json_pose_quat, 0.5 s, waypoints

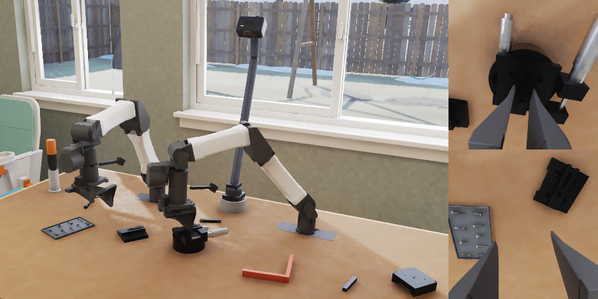R 397 -296 118, -2 3 -100, 4 100 3, 75. L 339 -5 68, 3 -4 -100, 61 79 -1, 23. Camera 1555 667 728, -87 -40 -28, -42 91 2
{"right": {"position": [0.397, -0.296, 0.118], "rotation": [0.012, -0.021, -1.000, -0.015], "gripper": 0.075}, "left": {"position": [0.339, -0.005, 0.068], "rotation": [0.021, 0.321, 0.947, -0.013], "gripper": 0.023}}

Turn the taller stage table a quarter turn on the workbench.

{"left": {"position": [0.329, -0.009, 0.068], "rotation": [0.028, 0.445, 0.895, -0.015], "gripper": 0.013}}
